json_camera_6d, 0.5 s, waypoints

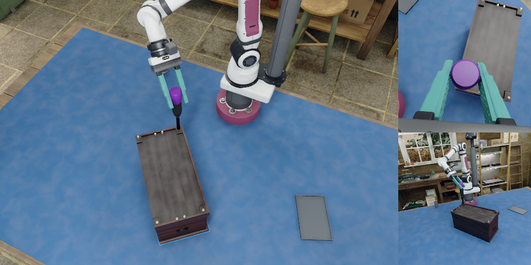R -61 -89 990, 27 91 31, -90 35 -24, 35. Camera 1068, 0 -57 -82
{"arm": {"position": [-0.061, -0.089, 0.990], "rotation": [0.330, 0.215, -0.919, -0.904, 0.353, -0.241], "gripper": 0.035}}

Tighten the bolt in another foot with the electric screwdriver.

{"arm": {"position": [-0.057, -0.093, 0.952], "rotation": [0.334, 0.219, -0.917, -0.904, 0.351, -0.245], "gripper": 0.025}}
